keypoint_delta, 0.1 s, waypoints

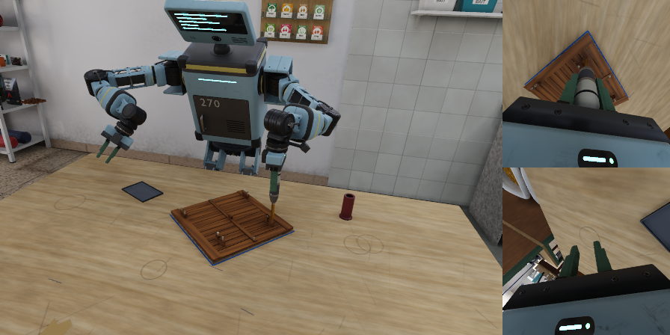R -558 510 1173, -55 77 -33, 80 59 4, 28. L 96 474 924, 0 100 -1, -24 -1 -97, 31. Base. Camera 646, 2 41 91, 100 -4 0

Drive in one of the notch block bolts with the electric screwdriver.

R500500499500500501500500501 L500506500507500530493500470 B500501500
